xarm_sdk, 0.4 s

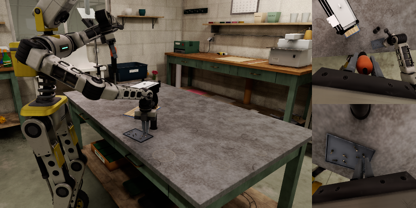R 521 -71 800, -1 0 -100, 98 -17 -1, 7. L 349 84 1184, 24 8 -97, 33 -95 0, 34. Base. Camera 567 -1196 1336, 1 95 -32, 100 -1 0
right.set_servo_cartesian([520.7, -70.8, 799.9, -179.4, 0.0, 79.9])
right.set_gripper_position(53)
left.set_servo_cartesian([348.8, 83.9, 1184.1, -179.9, -14.8, 19.0])
left.set_gripper_position(263)
base.move(0.0, 0.0, 0.0)

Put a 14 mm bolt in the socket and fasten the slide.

right.set_servo_cartesian([520.9, -71.0, 776.0, -179.8, -0.1, 79.9])
right.set_gripper_position(65)
left.set_servo_cartesian([348.4, 83.8, 1185.1, -179.9, -14.8, 19.0])
left.set_gripper_position(186)
